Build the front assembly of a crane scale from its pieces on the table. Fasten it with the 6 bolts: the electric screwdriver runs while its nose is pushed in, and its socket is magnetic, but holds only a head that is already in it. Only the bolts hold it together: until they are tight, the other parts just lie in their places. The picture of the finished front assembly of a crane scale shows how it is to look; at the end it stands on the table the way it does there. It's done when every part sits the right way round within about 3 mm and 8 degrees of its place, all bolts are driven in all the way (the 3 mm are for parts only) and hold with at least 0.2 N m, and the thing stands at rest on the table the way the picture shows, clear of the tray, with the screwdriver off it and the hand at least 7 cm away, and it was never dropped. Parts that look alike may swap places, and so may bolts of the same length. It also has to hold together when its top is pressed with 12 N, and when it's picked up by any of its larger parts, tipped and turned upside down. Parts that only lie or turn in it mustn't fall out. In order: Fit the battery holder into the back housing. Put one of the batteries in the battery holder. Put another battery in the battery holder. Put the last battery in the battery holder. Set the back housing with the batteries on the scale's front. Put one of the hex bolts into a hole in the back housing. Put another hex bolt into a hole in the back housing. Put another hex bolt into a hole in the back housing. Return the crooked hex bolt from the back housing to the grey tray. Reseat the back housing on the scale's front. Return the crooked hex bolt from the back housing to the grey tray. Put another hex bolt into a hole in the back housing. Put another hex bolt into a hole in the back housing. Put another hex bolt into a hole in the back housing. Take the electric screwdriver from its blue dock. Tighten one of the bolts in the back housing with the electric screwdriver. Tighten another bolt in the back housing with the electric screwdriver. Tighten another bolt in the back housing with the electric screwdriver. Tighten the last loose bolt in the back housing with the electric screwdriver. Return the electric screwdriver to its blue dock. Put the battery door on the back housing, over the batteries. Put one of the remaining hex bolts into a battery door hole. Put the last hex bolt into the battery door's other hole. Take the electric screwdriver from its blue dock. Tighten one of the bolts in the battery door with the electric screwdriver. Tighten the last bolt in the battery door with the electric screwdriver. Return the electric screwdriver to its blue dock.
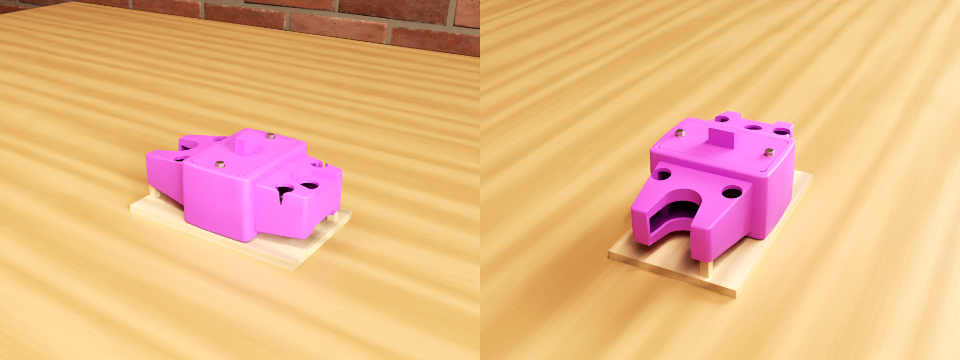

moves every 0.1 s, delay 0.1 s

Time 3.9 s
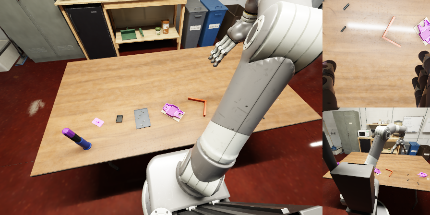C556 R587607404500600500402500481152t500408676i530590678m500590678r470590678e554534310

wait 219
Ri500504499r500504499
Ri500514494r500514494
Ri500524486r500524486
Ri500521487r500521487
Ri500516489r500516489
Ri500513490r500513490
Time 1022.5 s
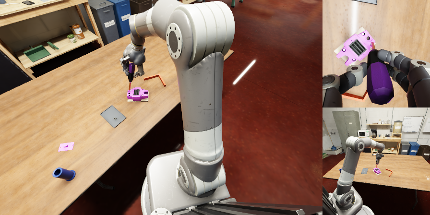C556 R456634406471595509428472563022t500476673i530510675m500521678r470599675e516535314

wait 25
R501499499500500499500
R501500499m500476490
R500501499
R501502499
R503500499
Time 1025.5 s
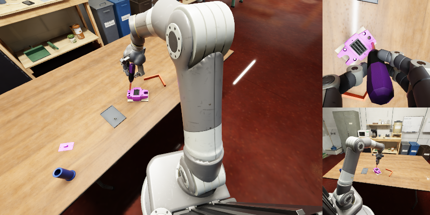C556 R456635405472595509428472563022t500476673i530510675m500521678r470599675e516535314

R504499500i500489495
R503499500
R500499500500500498500
R495498500501500495500
R490497500500500493500
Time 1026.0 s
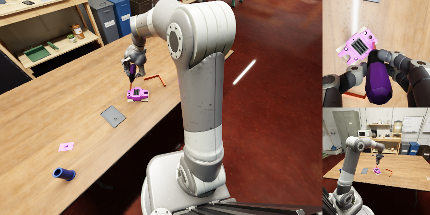C556 R457635406473596510427473563022t500476673i530510675m500521678r470599675e515535313

R490497499500500493500
R491498500500500493500
R491498499500500494500
R491498499500500494500
R492498499501500494500
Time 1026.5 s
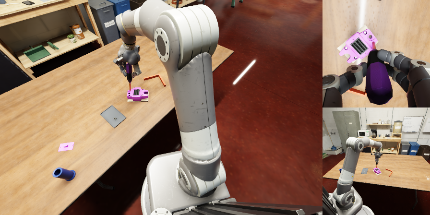C556 R452634405486598510424482563022t500476673i530510675m500521678r470599675e509537315

R492499500501500494500
R492499500500500495500
R493500500500500496500
R493500499500500496500
R495500499500500497500
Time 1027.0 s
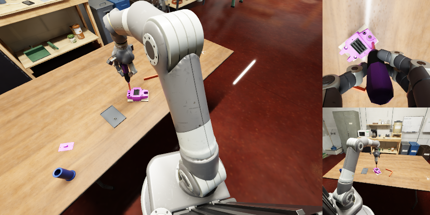C556 R448634405495599511423489563022t500476673i530510675m500521678r470599675e503540316

hold
hold
hold
hold
hold
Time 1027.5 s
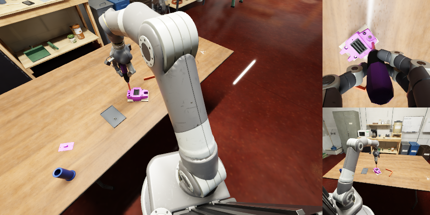C556 R447634405497599511423491563022t500476673i530510675m500521678r470599675e502540317

Rt500521492
hold
hold
hold
hold
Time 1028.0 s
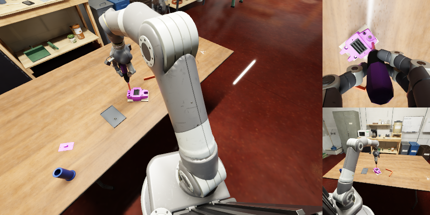C556 R447634405497599511423491563022t500476673i530510675m500521678r470599675e502540317

hold
hold
hold
hold
hold
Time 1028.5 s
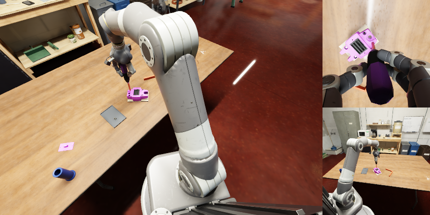C556 R447634405497599511423491563022t500476673i530510675m500521678r470599675e502540317

hold
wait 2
R500501500
R500503500
R500504500
R500505500
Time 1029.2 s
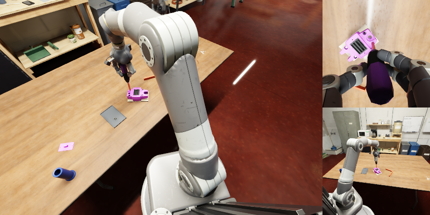C556 R447634405497599511423491563022t500476673i530510675m500521678r470599675e502540317

R500505500
R500505500
R500505500
R500504500
R500505500
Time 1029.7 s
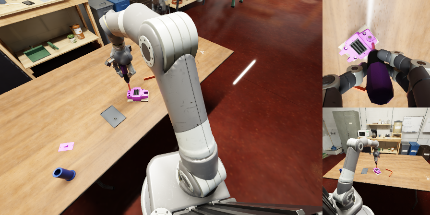C556 R447635405497599511423491563022t500476673i530510675m500521678r470599675e502540317

R500506500
hold
R500505500
hold
hold
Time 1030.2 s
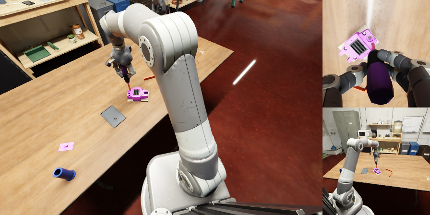C556 R447635405497599511423490563022t500476673i530510675m500521678r470599675e502540317

hold
hold
hold
hold
hold
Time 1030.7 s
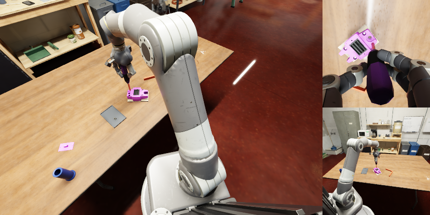C556 R447636405497599511423490563022t500476673i530510675m500521678r470599675e502540317

hold
hold
hold
hold
hold
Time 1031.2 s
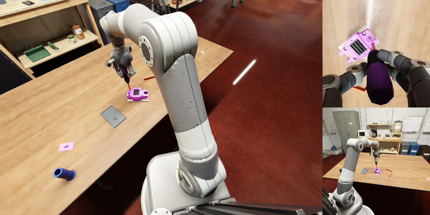C556 R447636405497599511423490563022t500476673i530510675m500521678r470599675e502540317

hold
hold
hold
hold
hold
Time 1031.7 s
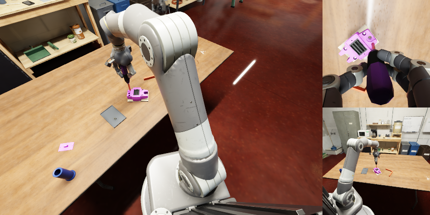C556 R447636405497599511423490563022t500476673i530510675m500521678r470599675e502540317

hold
hold
R500504500
R499506501
R498508501499500499500
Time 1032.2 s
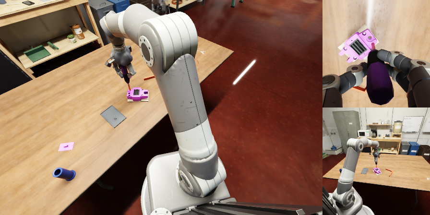C556 R447636405497599511423490563022t500476673i530510675m500521678r470599675e502540317

R498509501
R499510500
R500510500
Rt500520492i500488495
R500511500
